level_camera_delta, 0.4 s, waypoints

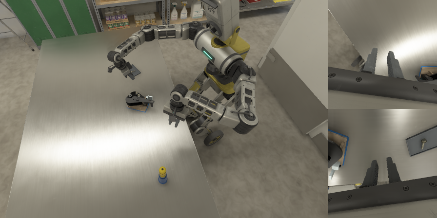R -217 895 854, 33 93 15, -42 0 91, 20. L 46 809 448, -8 98 -16, -88 0 47, 23. Base. Camera 1743, 0 83 55, 100 0 0

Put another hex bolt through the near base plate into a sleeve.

R472536612504486493500 L500501500
